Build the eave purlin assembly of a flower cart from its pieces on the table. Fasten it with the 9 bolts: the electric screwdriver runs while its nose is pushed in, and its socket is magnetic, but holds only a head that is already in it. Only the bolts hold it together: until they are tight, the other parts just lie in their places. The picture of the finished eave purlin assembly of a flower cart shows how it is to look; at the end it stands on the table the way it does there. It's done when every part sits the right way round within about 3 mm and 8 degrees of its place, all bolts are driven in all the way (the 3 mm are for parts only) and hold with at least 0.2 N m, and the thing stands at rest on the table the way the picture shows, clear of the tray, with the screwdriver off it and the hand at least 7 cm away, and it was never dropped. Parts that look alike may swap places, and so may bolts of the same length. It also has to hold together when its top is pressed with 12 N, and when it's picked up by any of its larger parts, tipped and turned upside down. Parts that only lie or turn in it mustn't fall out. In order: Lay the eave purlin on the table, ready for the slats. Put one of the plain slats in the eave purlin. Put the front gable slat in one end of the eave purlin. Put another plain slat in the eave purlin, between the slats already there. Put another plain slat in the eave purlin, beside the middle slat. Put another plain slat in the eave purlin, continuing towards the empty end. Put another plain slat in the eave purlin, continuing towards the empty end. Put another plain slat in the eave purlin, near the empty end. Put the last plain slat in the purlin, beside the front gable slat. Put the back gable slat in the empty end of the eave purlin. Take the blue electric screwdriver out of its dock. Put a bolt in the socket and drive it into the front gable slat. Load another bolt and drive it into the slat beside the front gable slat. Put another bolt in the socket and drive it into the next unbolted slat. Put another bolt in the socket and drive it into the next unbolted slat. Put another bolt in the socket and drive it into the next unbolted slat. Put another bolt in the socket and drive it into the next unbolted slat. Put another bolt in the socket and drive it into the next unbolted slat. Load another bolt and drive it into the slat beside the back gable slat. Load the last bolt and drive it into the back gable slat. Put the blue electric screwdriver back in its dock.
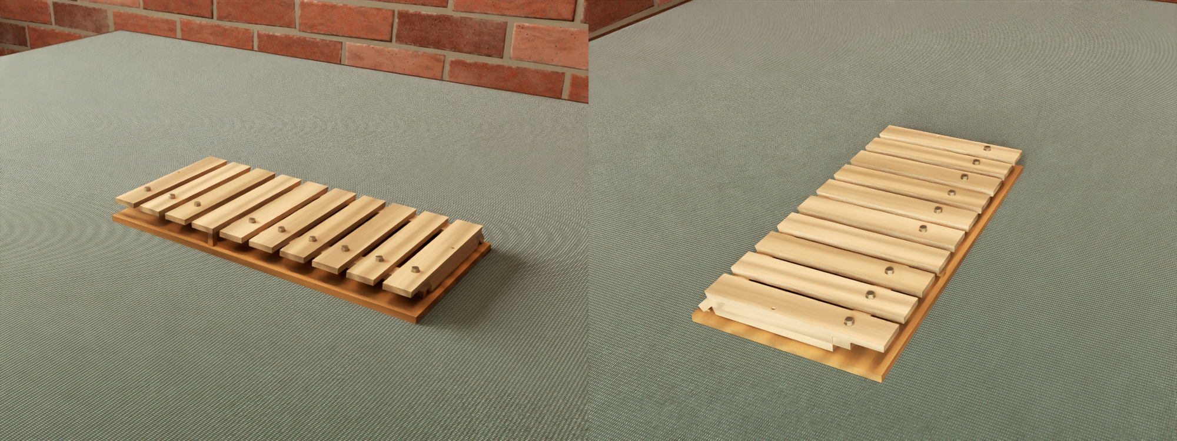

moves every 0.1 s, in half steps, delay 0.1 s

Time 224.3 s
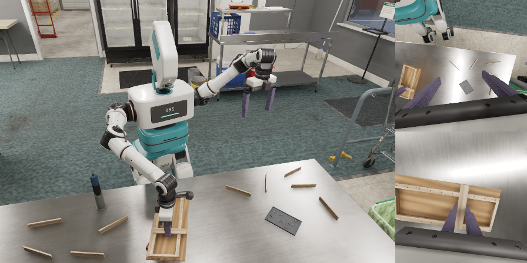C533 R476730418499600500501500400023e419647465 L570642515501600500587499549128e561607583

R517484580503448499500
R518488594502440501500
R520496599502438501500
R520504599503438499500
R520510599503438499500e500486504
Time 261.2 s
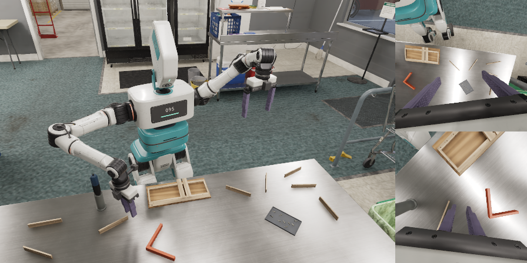C533 R429733442509600502576494435032e359653475 L570642515501600500587499549128e561607583

R410494444500534504503
R410496444500534504496
R412498445500536504500
R412498445502536505500
R412496445501534503506e493498506
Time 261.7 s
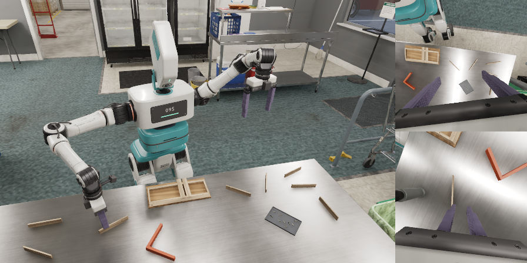C533 R405732426506600501550498413035e351655481 L570642515501600500587499549128e561607583

R414496446500534504500
R411498449500536504500
R408500456500536504500
R407502464498536504500
R402506475498536504500
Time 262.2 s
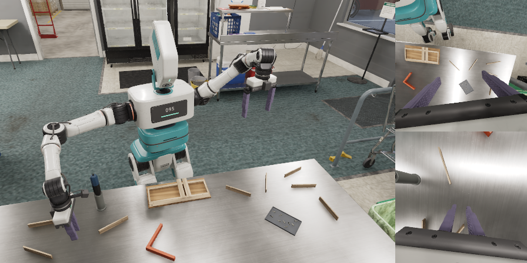C533 R380732413504600501518500402031e351656482 L570642515501600500587499549128e561607583

R399510483498534504500
R397512488498534504500
R401514490498534504500
R411518492500532504500
R427524494500526504500
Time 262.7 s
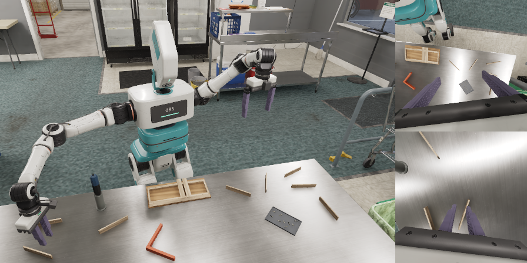C533 R352735409502600500485500401031e348658484 L570642515501600500587499549128e561607583

R448528494499518502500
R467528495499510502500
R486522498499504502500
R496516498
R500508500
